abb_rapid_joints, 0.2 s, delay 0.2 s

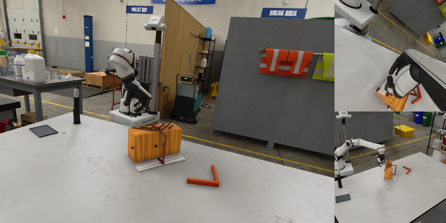R joints -41 40 53 -113 -125 91, 491 453 173, 21 8 -97, -97 13 -20, 0, tips 24 53 154, 26 81 157, 9 62 105, -14 57 94, -30 55 85. Torso joints 357. Base. Camera 1163 1080 503, -81 -51 -30, -56 82 10
MoveAbsJ [-40.5,39.6,52.7,-113.2,-125.2,91.3], vmax, fine, tool0;
g_MoveTo 0.0;
Set_thumb [24.2,52.5,154.3];
Set_index [25.8,81.0,156.8];
Set_middle [9.1,61.8,105.3];
Set_ring [-14.1,57.0,93.7];
Set_little [-30.1,55.2,84.5];
Set_torso [356.5];
Set_base [0.0,0.0,0.0];

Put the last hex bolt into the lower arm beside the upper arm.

MoveAbsJ [-36.0,37.6,59.8,-118.8,-129.1,81.5], vmax, fine, tool0;
Set_thumb [24.4,52.8,154.3];
Set_index [25.8,80.9,156.7];
Set_middle [9.1,61.9,105.2];
Set_ring [-14.2,57.0,93.6];
Set_little [-30.1,55.2,84.3];
Set_base [-0.1,0.1,0.0];
